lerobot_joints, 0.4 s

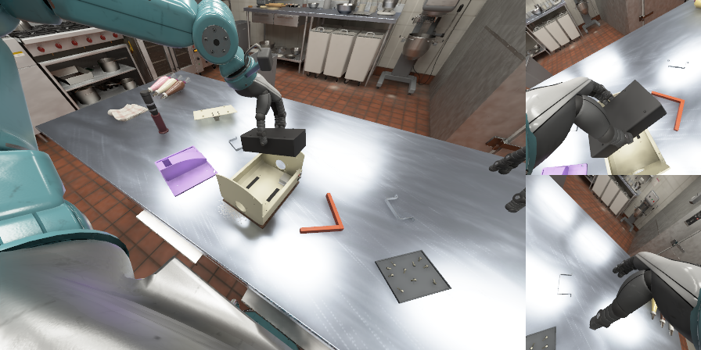R joints 97 50 -71 99 63 -80 46, 608 -261 244, 0 0 -100, 100 1 0, 96, tips 15 -9 124, 21 103 125, 4 103 125. L joints -20 130 36 117 109 -45 58, 489 212 264, -20 -31 -93, -98 1 21, 70, tips 16 -4 125, 20 -89 125, 4 -90 126. Torso joints 230. Base. Head 32 49. Camera 168 41 521, 56 35 -75, 53 -85 0
{"right_j1.pos": 97.3, "right_j2.pos": 50.4, "right_j3.pos": -71.0, "right_j4.pos": 98.9, "right_j5.pos": 62.9, "right_j6.pos": -80.4, "right_j7.pos": 46.2, "right_grip.pos": 100, "right_thumb_x.pos": 15.1, "right_thumb_y.pos": -9.4, "right_thumb_z.pos": 123.5, "right_index_x.pos": 21.2, "right_index_y.pos": 103.0, "right_index_z.pos": 125.1, "right_middle_x.pos": 4.1, "right_middle_y.pos": 103.5, "right_middle_z.pos": 125.2, "left_j1.pos": -20.3, "left_j2.pos": 129.7, "left_j3.pos": 35.5, "left_j4.pos": 117.2, "left_j5.pos": 108.5, "left_j6.pos": -44.8, "left_j7.pos": 58.0, "left_grip.pos": 73, "left_thumb_x.pos": 15.8, "left_thumb_y.pos": -4.3, "left_thumb_z.pos": 124.6, "left_index_x.pos": 20.2, "left_index_y.pos": -89.3, "left_index_z.pos": 125.3, "left_middle_x.pos": 3.5, "left_middle_y.pos": -89.5, "left_middle_z.pos": 125.6, "t1.pos": 229.8, "forward.pos": 0.0, "left.pos": 0.0, "turn_left.pos": 0.0, "pan.pos": 31.7, "tilt.pos": 48.6}

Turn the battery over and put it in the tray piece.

{"right_j1.pos": 97.3, "right_j2.pos": 50.4, "right_j3.pos": -70.9, "right_j4.pos": 98.8, "right_j5.pos": 63.0, "right_j6.pos": -80.4, "right_j7.pos": 46.3, "right_grip.pos": 100, "right_thumb_x.pos": 15.2, "right_thumb_y.pos": -10.1, "right_thumb_z.pos": 123.3, "right_index_x.pos": 21.3, "right_index_y.pos": 103.0, "right_index_z.pos": 125.1, "right_middle_x.pos": 4.0, "right_middle_y.pos": 103.0, "right_middle_z.pos": 125.2, "left_j1.pos": -15.8, "left_j2.pos": 130.1, "left_j3.pos": 28.3, "left_j4.pos": 125.5, "left_j5.pos": 87.0, "left_j6.pos": -41.8, "left_j7.pos": 65.6, "left_grip.pos": 58, "left_thumb_x.pos": 16.9, "left_thumb_y.pos": -27.4, "left_thumb_z.pos": 123.6, "left_index_x.pos": 20.1, "left_index_y.pos": -73.2, "left_index_z.pos": 124.7, "left_middle_x.pos": 3.9, "left_middle_y.pos": -80.8, "left_middle_z.pos": 124.6, "t1.pos": 229.9, "forward.pos": -0.2, "left.pos": 0.0, "turn_left.pos": 0.0, "pan.pos": 31.6, "tilt.pos": 48.6}
